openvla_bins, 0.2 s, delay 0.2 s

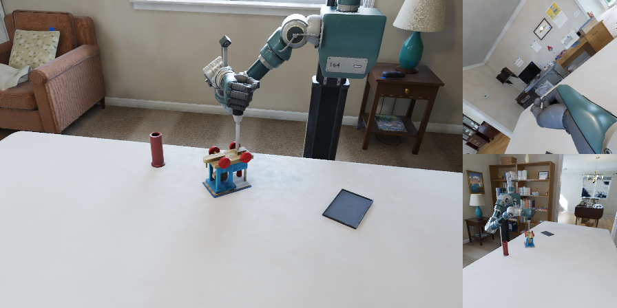R 79 -156 952, 87 33 -37, -48 40 -78, 0, tips 35 65 102, 21 41 65, 5 39 66, -9 33 65, -22 31 65. Base. Camera 662, 1 -86 -51

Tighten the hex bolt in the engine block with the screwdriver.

128 128 128 128 128 128 0 128 128 128 128 128 128 128 128 128 128 128 128 128 128 128 128 128 128
